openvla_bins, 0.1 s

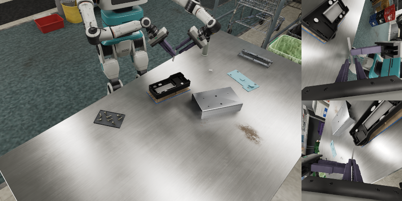R 139 -291 1486, 67 63 39, -71 38 60, 4. L 178 -318 1494, -69 39 61, -69 -62 -38, 22. Base. Camera 1745, 1 -71 -70

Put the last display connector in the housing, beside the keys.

128 128 128 128 128 128 0 129 127 127 128 128 128 45 128 128 128
